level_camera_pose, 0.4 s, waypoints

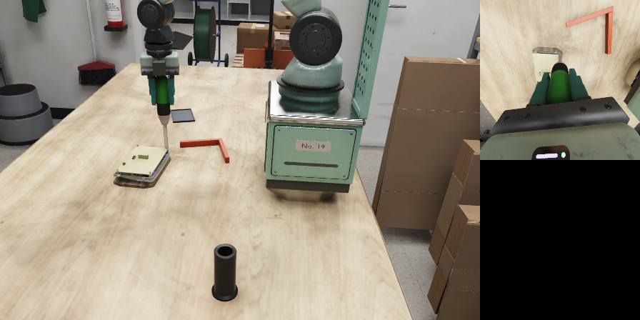R -198 377 1034, 1 100 0, 99 -1 11, 36. Camera 563, 1 47 88, 100 -3 0
R451594508501600500599499511036

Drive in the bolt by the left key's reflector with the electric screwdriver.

R451598508501600500599499511026
